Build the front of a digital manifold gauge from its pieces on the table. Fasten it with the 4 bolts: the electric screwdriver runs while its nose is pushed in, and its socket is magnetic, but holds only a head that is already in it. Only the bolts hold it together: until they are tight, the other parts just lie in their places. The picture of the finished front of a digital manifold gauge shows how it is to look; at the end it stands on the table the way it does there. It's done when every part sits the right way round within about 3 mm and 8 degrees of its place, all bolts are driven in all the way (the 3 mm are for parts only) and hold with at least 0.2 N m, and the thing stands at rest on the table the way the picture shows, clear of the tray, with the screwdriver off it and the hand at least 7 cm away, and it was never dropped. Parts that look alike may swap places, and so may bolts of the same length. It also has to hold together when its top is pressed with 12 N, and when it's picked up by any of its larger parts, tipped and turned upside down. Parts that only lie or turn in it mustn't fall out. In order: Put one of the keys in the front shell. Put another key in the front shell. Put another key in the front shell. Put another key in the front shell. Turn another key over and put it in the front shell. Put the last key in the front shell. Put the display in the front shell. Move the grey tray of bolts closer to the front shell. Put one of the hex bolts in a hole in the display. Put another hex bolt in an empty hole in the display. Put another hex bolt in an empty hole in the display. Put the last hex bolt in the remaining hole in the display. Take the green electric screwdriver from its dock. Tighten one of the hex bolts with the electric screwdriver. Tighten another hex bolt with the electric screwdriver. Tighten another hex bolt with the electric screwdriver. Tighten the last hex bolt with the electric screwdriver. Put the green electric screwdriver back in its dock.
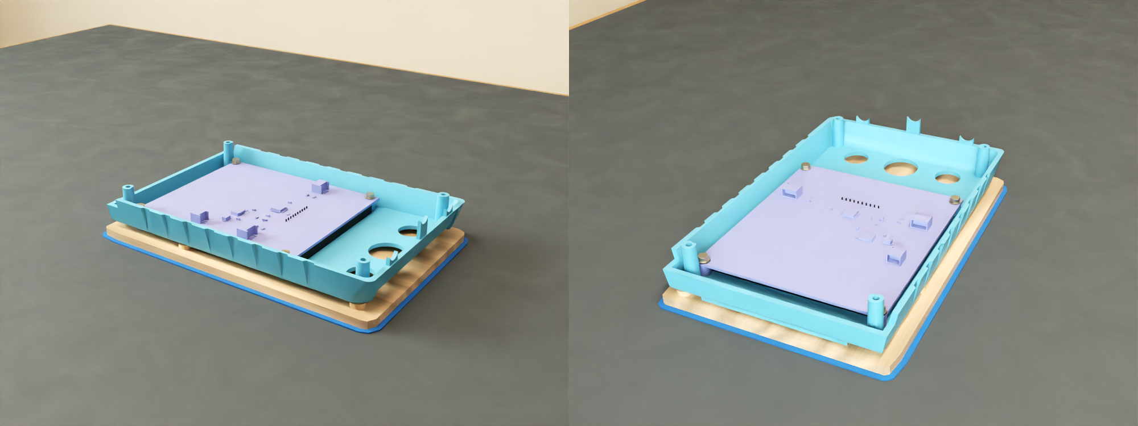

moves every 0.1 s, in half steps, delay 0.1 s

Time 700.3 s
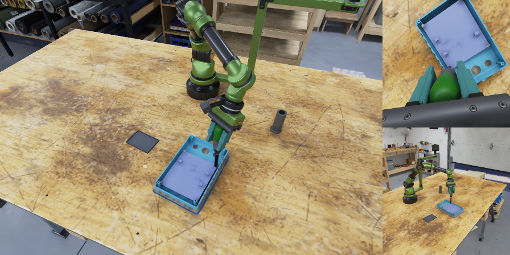C545 R515642365473594478437500578037e496567444

R500512500
hold
hold
hold
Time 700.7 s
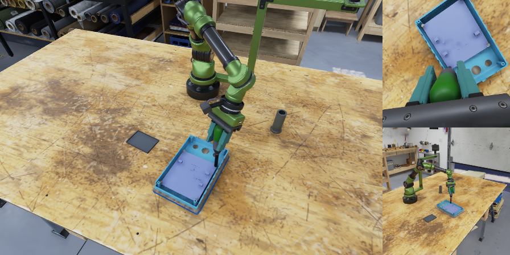C545 R515642365473594479437500578037e496567443

R500510500
hold
R500510500
hold
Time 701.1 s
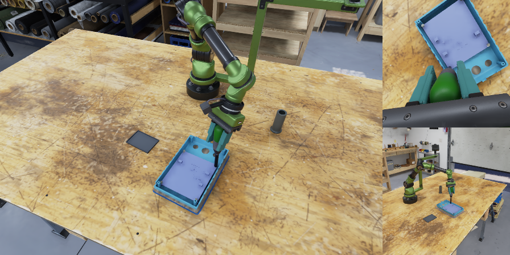C545 R515643365473594479437499577037e496567443

hold
hold
hold
hold
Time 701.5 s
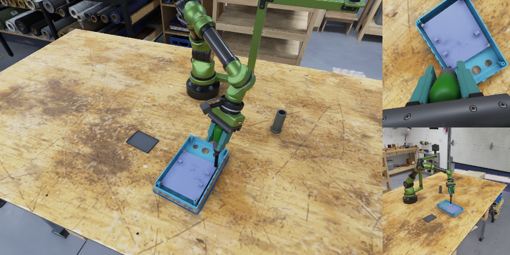C545 R515643365473594479437500578037e496567443

hold
hold
hold
hold
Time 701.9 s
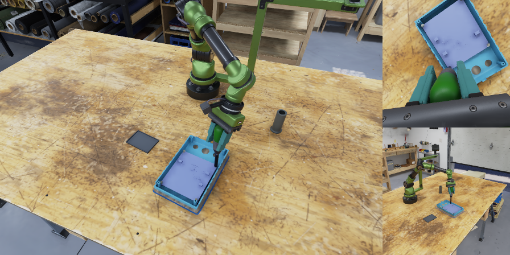C545 R515643365473594479437500578037e496567443

hold
hold
hold
hold
